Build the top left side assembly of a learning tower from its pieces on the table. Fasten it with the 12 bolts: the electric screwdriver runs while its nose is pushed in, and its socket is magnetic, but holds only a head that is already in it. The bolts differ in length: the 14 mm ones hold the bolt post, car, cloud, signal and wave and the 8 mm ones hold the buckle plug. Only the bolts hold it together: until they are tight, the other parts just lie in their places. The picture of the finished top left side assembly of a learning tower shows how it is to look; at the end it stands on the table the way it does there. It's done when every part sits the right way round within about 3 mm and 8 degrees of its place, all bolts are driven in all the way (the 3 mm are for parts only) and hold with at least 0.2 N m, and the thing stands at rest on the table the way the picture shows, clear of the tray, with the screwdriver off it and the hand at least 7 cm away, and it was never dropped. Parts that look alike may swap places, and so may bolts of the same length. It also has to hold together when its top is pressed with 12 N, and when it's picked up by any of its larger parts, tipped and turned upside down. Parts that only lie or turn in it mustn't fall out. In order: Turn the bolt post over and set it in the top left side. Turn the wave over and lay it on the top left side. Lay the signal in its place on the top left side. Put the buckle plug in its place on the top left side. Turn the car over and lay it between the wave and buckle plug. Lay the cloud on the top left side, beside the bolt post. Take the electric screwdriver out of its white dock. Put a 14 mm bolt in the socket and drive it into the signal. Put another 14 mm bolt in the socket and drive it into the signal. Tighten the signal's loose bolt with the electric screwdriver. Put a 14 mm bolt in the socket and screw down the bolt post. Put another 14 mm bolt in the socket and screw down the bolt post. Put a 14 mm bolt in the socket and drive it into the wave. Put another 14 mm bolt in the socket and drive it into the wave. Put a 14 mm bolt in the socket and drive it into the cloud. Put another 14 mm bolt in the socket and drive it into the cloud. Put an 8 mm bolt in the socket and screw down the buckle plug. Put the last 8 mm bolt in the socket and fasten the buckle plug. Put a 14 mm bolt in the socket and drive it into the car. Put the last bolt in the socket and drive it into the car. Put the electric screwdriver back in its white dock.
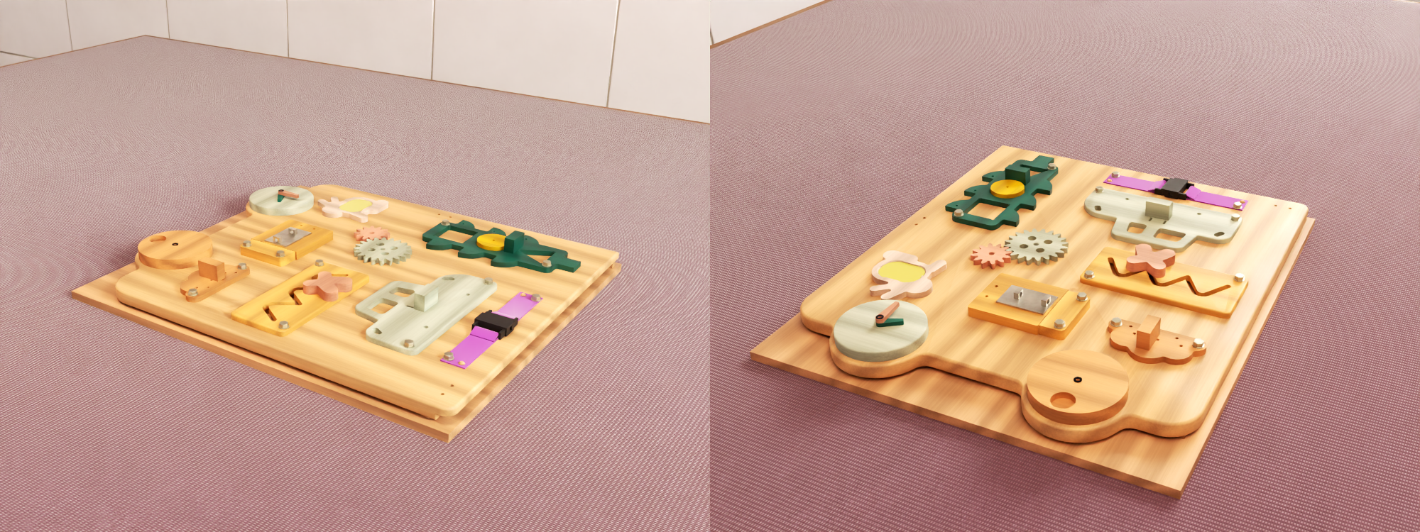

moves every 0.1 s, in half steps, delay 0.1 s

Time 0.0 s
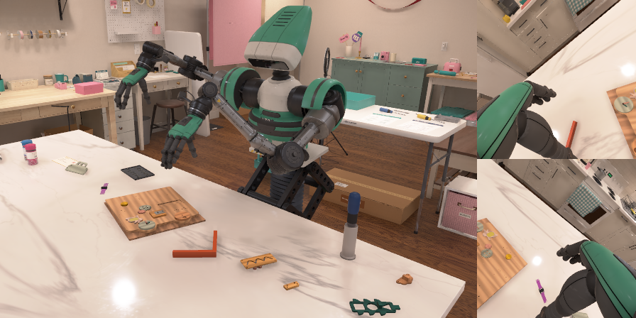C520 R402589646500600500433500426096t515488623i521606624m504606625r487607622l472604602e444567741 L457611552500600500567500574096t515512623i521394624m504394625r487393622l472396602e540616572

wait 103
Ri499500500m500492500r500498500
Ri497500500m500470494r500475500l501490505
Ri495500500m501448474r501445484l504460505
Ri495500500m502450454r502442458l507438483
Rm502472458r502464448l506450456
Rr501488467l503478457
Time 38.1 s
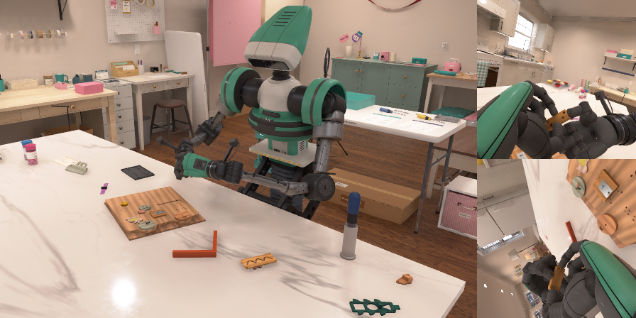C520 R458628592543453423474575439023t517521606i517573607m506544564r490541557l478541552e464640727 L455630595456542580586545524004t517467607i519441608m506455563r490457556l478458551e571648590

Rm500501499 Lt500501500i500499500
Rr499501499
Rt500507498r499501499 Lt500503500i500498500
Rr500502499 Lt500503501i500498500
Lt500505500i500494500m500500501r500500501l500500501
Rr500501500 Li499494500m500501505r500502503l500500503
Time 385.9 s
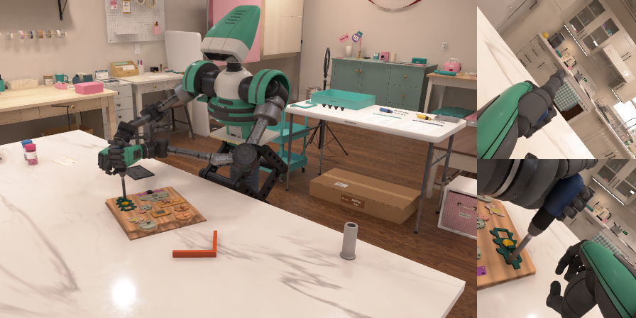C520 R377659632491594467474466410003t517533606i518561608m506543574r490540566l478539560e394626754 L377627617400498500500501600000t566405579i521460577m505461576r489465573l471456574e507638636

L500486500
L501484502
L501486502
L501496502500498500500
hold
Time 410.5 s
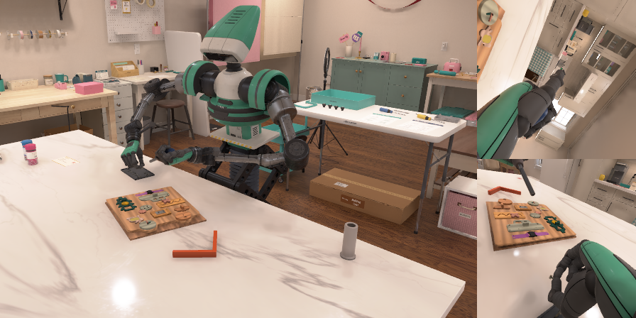C520 R396667671538588472474481405000t518539606i519552608m506544565r490542558l479541553e393602787 L431612602433427487546446570000t566405579i521460577m505461576r489465572l471457574e555630622

R508488458493530477500e503530487
R509490460492530475500
R511490459492530475500
R511488459493530477500
R510490462493528477500
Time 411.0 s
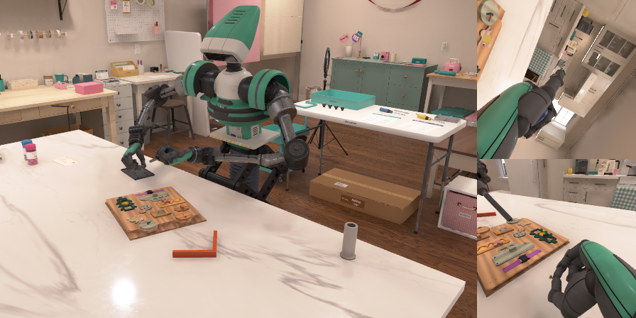C520 R399664659546576454446484418000t518539606i519552608m506544565r490542558l479541553e394611783 L431612602433427487546446570000t566405579i521460577m505461576r489465572l471457574e555630622

R508490462491528478500
R507492470494522483500t500502499
R504496480496516488500
R501496488497510495500
R501498497499504498500
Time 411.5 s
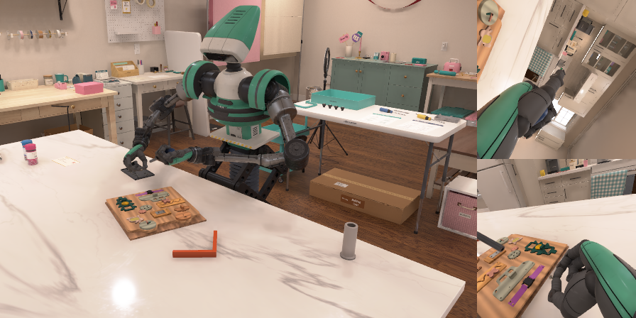C520 R401661650548565440427491432000t518539606i519551608m506544565r490542558l479541553e401625780 L431612602433427487546446570000t566405579i521460577m505461576r489465572l471457574e555630622

hold
hold
hold
hold
R500500500
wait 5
Ri501496497
hold
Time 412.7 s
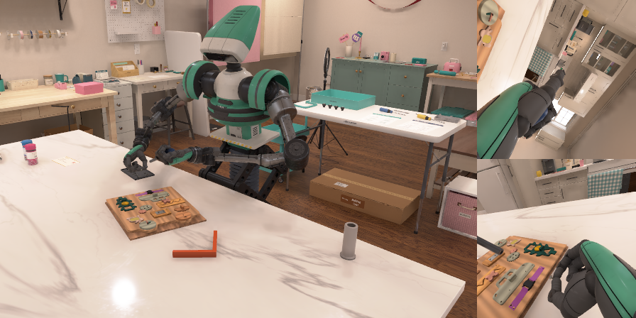C520 R401661649547564439426491433000t517539606i519551608m506544565r490542558l479541553e402627780 L431612602433427487546446570000t566405579i521460577m505461576r489465572l471457574e555630622

hold
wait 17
L499498503500500500500
L494500514496500500500e491502500
L486506531489498501500
L477512554479498502500
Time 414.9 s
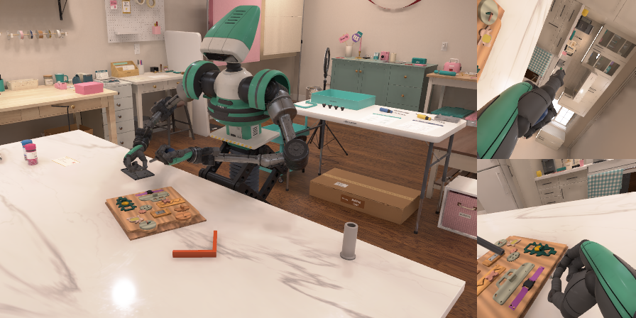C520 R401661649547564439426491433000t518539606i519551608m506544565r490542558l479541553e402627780 L430613603433427488546447571000t566405579i521460577m505461576r489465572l471457574e554630622

L468518570474496502500r500499494
L468518565479496502500
L472518552486498503500e462522514
L482514531492500502500
L489508514
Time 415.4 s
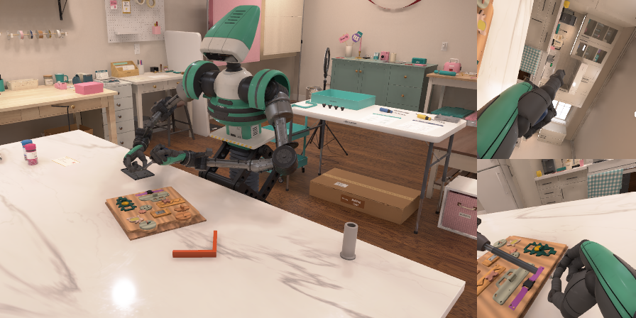C520 R401661649547564439426491433000t518539606i519551608m506544565r490542558l479541553e402627780 L423617619434425501545462581000t566405579i521460577m505461576r489466572l471457574e545638627

L496504504
L499500503
hold
hold
hold
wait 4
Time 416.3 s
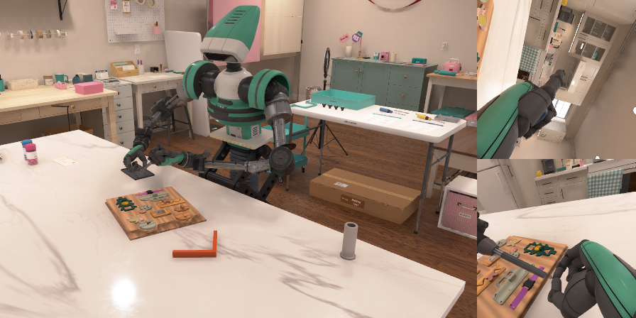C520 R401661649547564439426491433000t518539606i519551608m506544565r490542558l479541553e402627780 L421619621435424502545463581000t566405579i521460577m505461576r489466572l471457574e543639628

Rt500502500
hold
hold
hold
hold
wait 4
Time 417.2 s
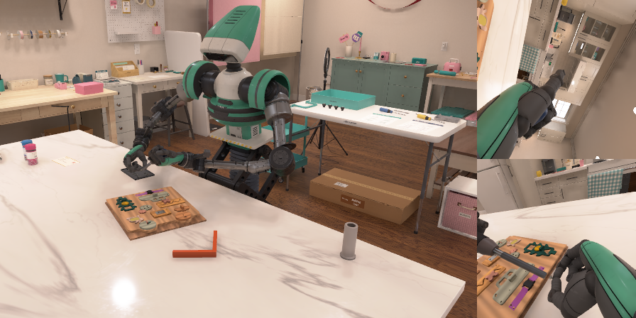C520 R401661649547564439426491433000t518539606i519551608m506544565r490542558l479541553e402627780 L421619621435424502545463581000t566405579i521460577m505461576r489466572l471457574e543639628

hold
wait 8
R502498499
R506496499
R508496498
R505498497
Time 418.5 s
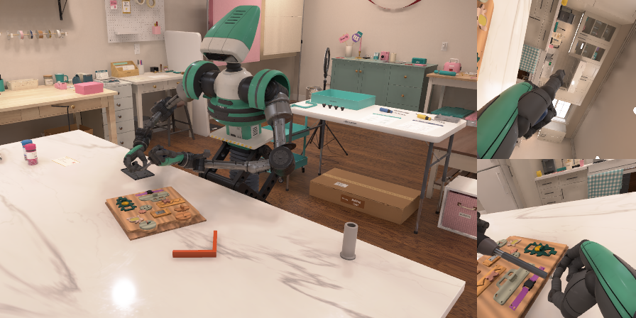C520 R402661649547564439426491433000t518539606i519551608m506544565r490542558l479541553e402627779 L421619621435424502545463581000t566405579i521460577m505461576r489466572l471457574e543639628

hold
R500496500
R502496499
hold
hold
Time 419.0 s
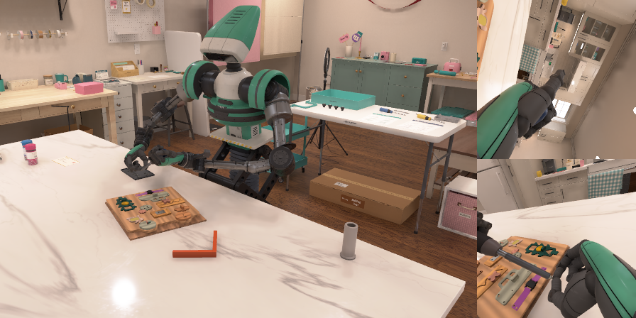C520 R402660649547564439426492433000t518539606i519551608m506544565r490542558l479541553e402627779 L421619621435424502545463581000t566405579i521460577m505461576r489466572l471457574e543639628

R501498497t500502499
hold
R500498500
hold
R501498502
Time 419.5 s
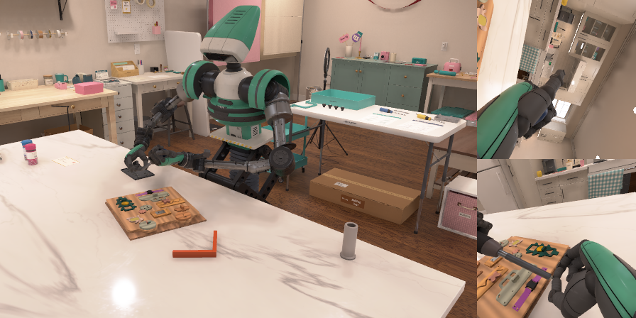C520 R402660648547564439426491433000t517539606i519551608m506544565r490542558l479541553e402628779 L421619621434424502545463581000t566405579i521460577m505461576r489466572l471457574e543639628

hold
hold
R502500499
hold
R502498499
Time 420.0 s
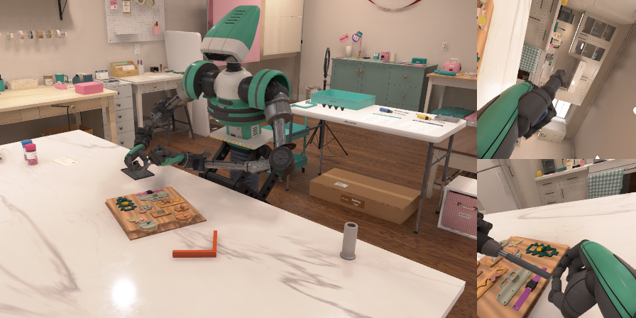C520 R403660648547564439426491433000t517539606i519551608m506544565r490542558l479541553e402628779 L421619621434424502545463581000t566405579i521460577m505461576r489466572l471457574e543639628

hold
hold
hold
hold
hold
hold
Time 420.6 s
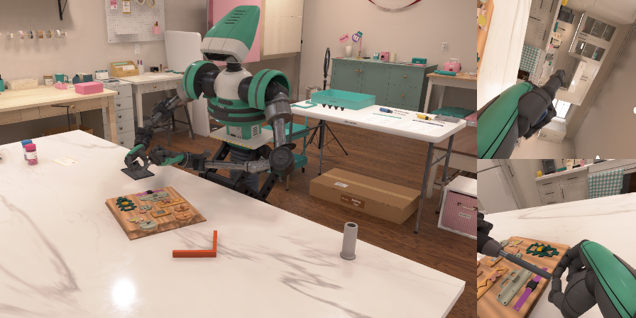C520 R403660648547564439426491433000t517539606i519551608m506544565r490542558l479541553e402628779 L421619621434424502545463581000t566405579i521460577m505461576r489466572l471457574e543639628

hold
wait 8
R501500502
R499502503
R497502504
R496504504
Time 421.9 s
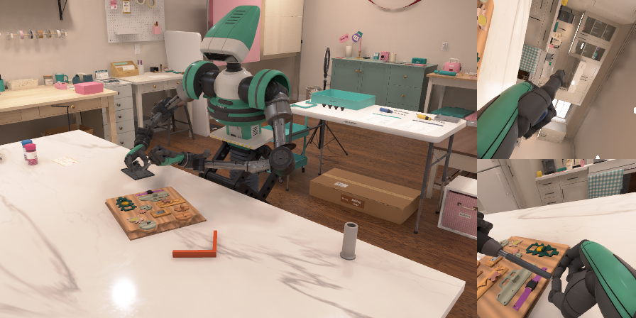C520 R402660648547564439426491433000t517539606i519551608m506544565r490542558l479541553e402628779 L421619621435424502545463581000t566405579i521460577m505461576r489466572l471457574e543639628

hold
hold
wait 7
Rt501502499
hold
hold
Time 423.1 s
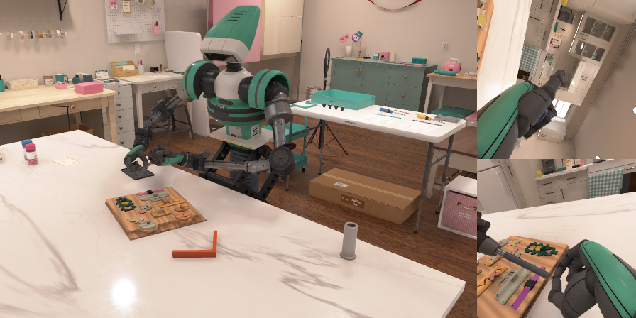C520 R402661649547564439426491433000t517539606i519551608m506544565r490542558l479541553e402627779 L421619621435424502545463581000t566405579i521460577m505461576r489466572l471457574e543639628

hold
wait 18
R502498499
R502496499
R502496499
R502496499
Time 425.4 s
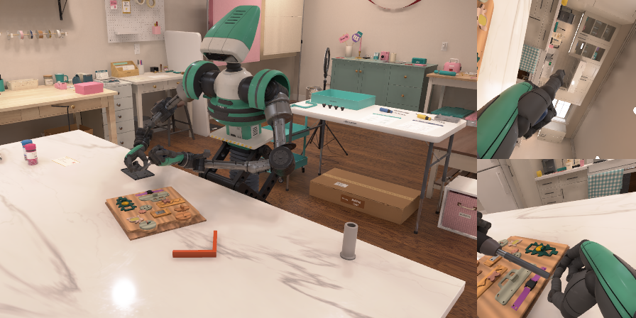C520 R402660649547564439426491433000t518539606i519551607m506544565r490542558l479541553e402627779 L421619621435424502545463581000t566405579i521460577m505461576r489466572l471457574e543639628

R504496498
hold
R502498499
R501498497
hold
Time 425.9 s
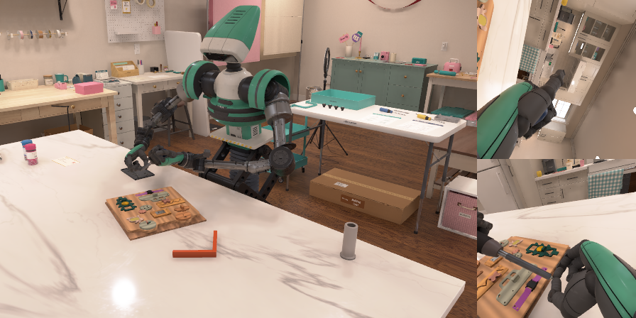C520 R403660648547564439426492433000t518539606i519551607m506544565r490542558l479541553e402628779 L421619621435424502545463581000t566405579i521460577m505461576r489466572l471457574e543639628

R502498499
Rt500503499
hold
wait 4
R502498499
hold
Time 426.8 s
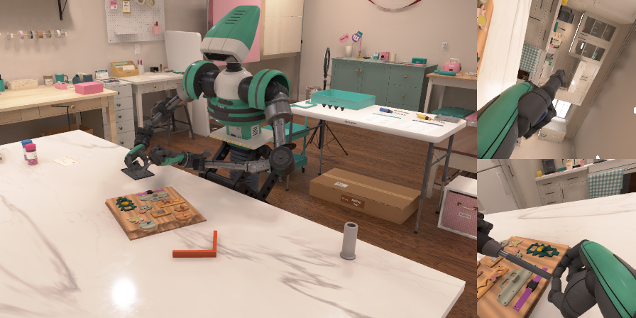C520 R403660648547564439426491433000t517539606i519551608m506544565r490542558l479541553e402628779 L421619621434425502545463581000t566405579i521460577m505461576r489466572l471457574e543639628

hold
hold
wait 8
Ri500497498
hold
Ri501497498
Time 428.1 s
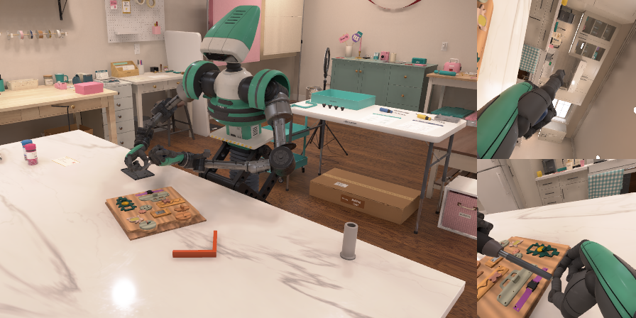C520 R403660648547564439426491433000t517539606i519551608m506544565r490542558l479541553e402628779 L421619621434425502545463581000t566405579i521460577m505461576r489466572l471457574e543638628

hold
hold
hold
hold
R499502503 Li500500494
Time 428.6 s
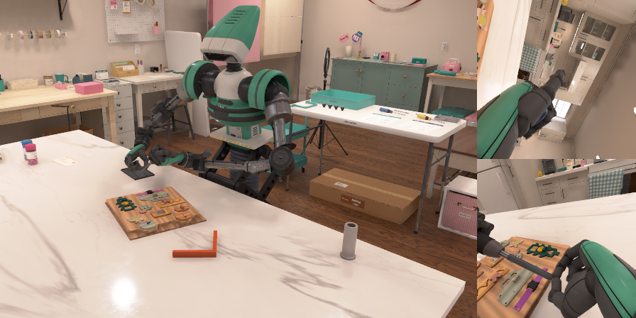C520 R403660648547564439426491433000t517539606i520551608m506544565r490542558l479541553e402628778 L421619621434425502545463581000t566405579i521460577m505461576r489466572l471457574e543639628

R497504504
R496504504
hold
R499502503
hold
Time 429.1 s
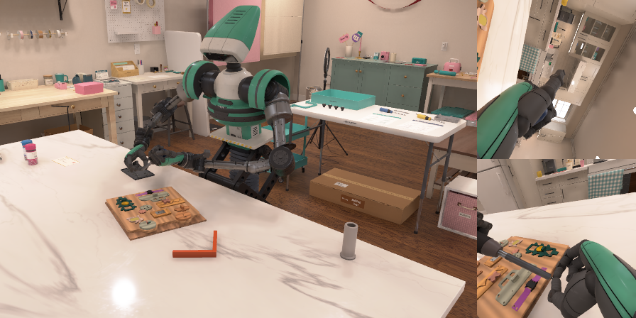C520 R402660648547564439426491433000t518539607i520551607m506544565r490542558l479541553e402628779 L421619621435424502545463581000t566405579i521461577m505462576r489466572l471457574e543639628

hold
hold
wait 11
Rt501503498
hold
hold
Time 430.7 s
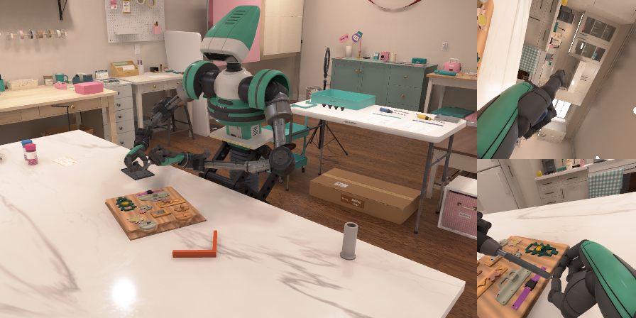C520 R402660648547564439426491433000t518539607i520551607m506544565r490542558l479541553e402628779 L421619621435424502545463581000t566405579i521461577m505462576r489466572l471457574e543639628

hold
hold
hold
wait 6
L502496504497504504500
Ri500498499 L504494507491508509500
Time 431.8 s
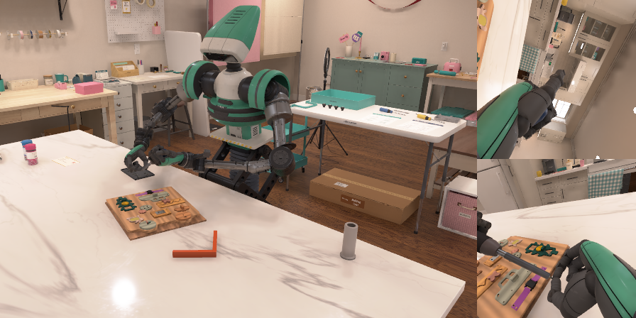C520 R402660649547564439426491433000t518539606i520551607m506544565r490542558l479541553e402628779 L421618621435424503546464581000t566405579i521461577m505462576r489466572l471457574e543638628

L504492509486512512500
L505490511483516515500
Rt500503498 L506490513479518517500
L507492514479518517500
L507494514481518516500
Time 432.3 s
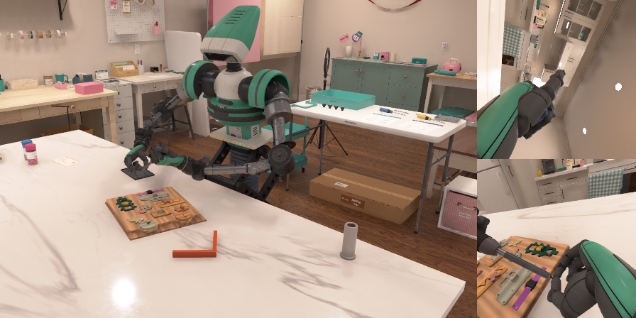C520 R402660648547564439426491433000t518539606i519552608m506544565r490542558l479541553e402628779 L423617625446419523559483579000t566405579i521461576m505462576r489466572l471457574e542636625

L506494513483516515500
L505494511486512512500
L504496507490508507500
hold
hold
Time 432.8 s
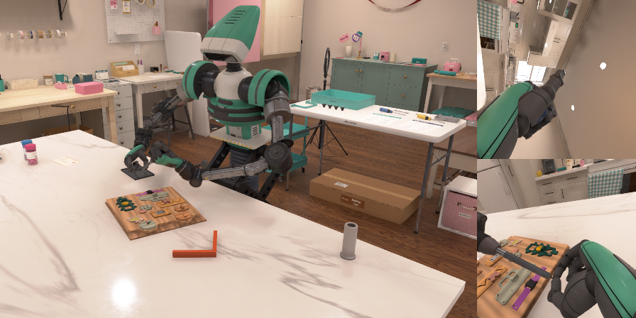C520 R402661648547564439426491433000t518539606i519551608m506544565r490542558l479541553e402628779 L425616628458418539569499573000t566405579i521461576m505462576r489466572l471457574e539633622

hold
hold
hold
hold
hold
hold
hold
hold
hold
hold
hold
Ri500497498
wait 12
Rt499503498
R497500504
R496502504
Rt500503499
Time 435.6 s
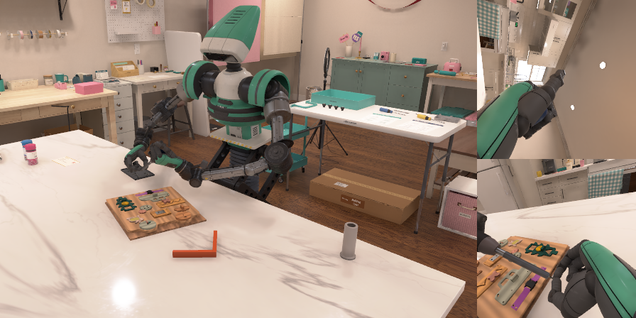C520 R402661649547564439426491433000t517539606i519551607m506544565r490542558l479541553e402627779 L425616628458418539569499573000t566405579i521461576m505462576r489466572l471457574e539633622

R500498500
R502496499
R504496498t501504498
hold
hold
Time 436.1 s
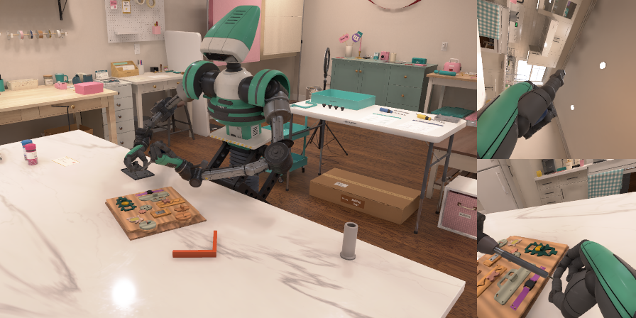C520 R402661649547564439426491433000t517539606i519551607m506544565r490542558l479541553e402627779 L425616628458418539569499573000t566405579i521461576m505462576r489466572l471457574e539633622

hold
hold
hold
hold
hold
R502498499
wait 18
R499500503
hold
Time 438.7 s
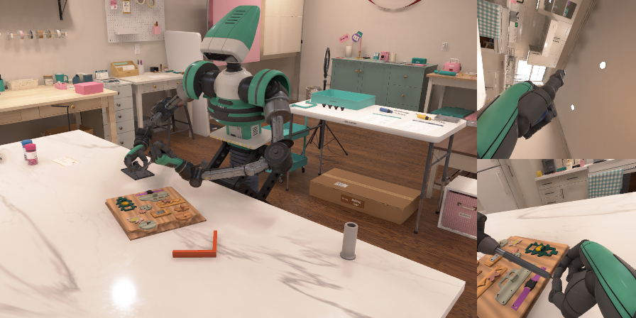C520 R402660649547564439426491433000t517539606i519552608m506544565r490542558l479541553e402627779 L425616628458418539569499573000t566405579i521461576m505462576r489466572l471457574e539633622

R497502504
R496504504
hold
hold
Ri500498499
